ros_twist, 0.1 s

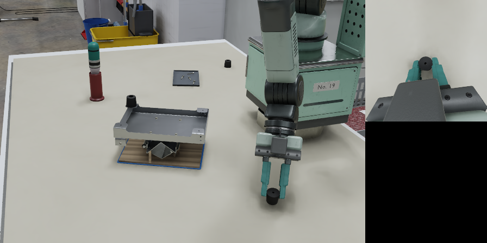R 240 334 35, 28 48 -83, 87 -50 0, 27. Camera 674 1009 591, -28 -85 -45, -95 31 2

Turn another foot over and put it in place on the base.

twist: {linear: {x: 0.007, y: -0.001, z: 0.008}, angular: {x: -0.63, y: 0.36, z: -0.07}}
gripper: {position: 0.000}
